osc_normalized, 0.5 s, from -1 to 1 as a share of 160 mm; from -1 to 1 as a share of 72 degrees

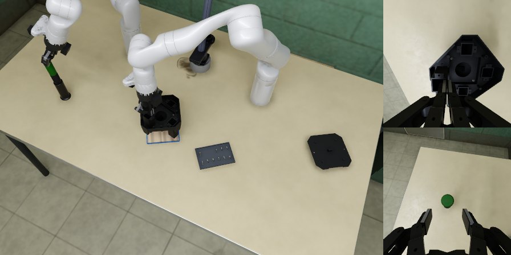R 436 -443 1033, 8 -49 -87, -99 -17 0, 58. L 444 -8 952, 1 0 -100, -97 24 -1, 1. Camera 1017 433 1987, -47 -22 -85, -43 90 1

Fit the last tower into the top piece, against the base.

[0.000, 0.000, 0.000, 0.000, 0.000, 0.000, -0.37, -0.009, -0.007, -0.317, 0.000, 0.000, 0.000, 1.00]
